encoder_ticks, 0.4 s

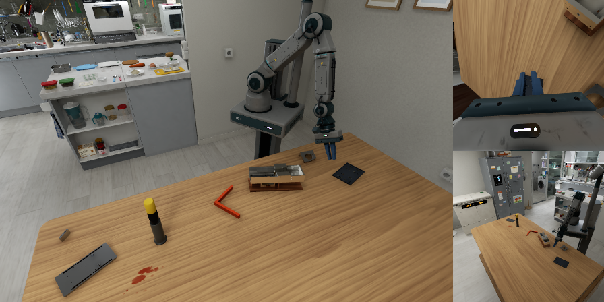R joints -91 37 -18 126 1 -11 89, 221 481 138, 28 44 -86, -11 -87 -48, 11. Torso joints 572. Base. Camera 1205 577 811, -66 -47 -59, -57 82 -2
1015,2467,1843,3487,2054,1922,3057,11,572,0,0,2048

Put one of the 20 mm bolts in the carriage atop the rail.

1099,2495,1980,3496,2152,1756,3298,11,572,0,0,2048
